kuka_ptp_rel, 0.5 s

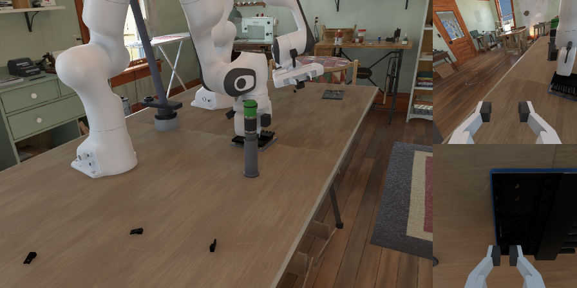R joints 10 25 25 140 -31 20 -114, 426 -60 805, 0 0 -100, 7 100 0, 11. L joints -2 10 -6 156 115 81 -181, 491 252 933, 57 -82 -8, -81 -54 -23, 36. Camera 875 -1063 1251, -47 79 -39, 87 49 -6

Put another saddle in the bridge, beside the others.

R: PTP_REL {A1 0.02, A2 0.46, A3 -0.19, A4 -0.55, A5 -0.13, A6 0.12, A7 -0.12}
R: GRIP(7.3)
